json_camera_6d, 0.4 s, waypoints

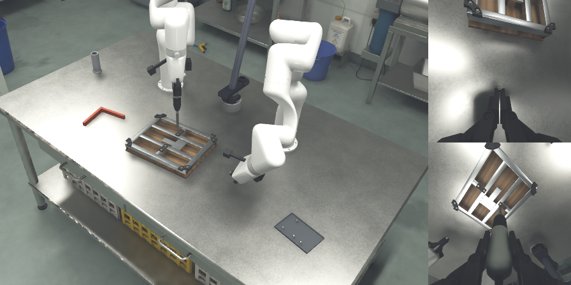R -144 -211 1679, -4 76 65, -16 -65 75, 31. L 83 118 1627, -42 27 87, 51 -72 47, 2. Camera 1989, 3 -75 -66
{"right": {"position": [-0.144, -0.211, 1.679], "rotation": [-0.987, 0.074, -0.144, -0.158, -0.645, 0.748], "gripper": 0.031}, "left": {"position": [0.083, 0.118, 1.627], "rotation": [-0.755, -0.635, -0.165, 0.507, -0.725, 0.467], "gripper": 0.002}}

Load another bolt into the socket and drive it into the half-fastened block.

{"right": {"position": [-0.143, -0.212, 1.679], "rotation": [-0.987, 0.075, -0.143, -0.157, -0.645, 0.747], "gripper": 0.000}, "left": {"position": [0.019, 0.093, 1.674], "rotation": [-0.368, -0.855, -0.365, 0.681, -0.515, 0.521], "gripper": 0.000}}
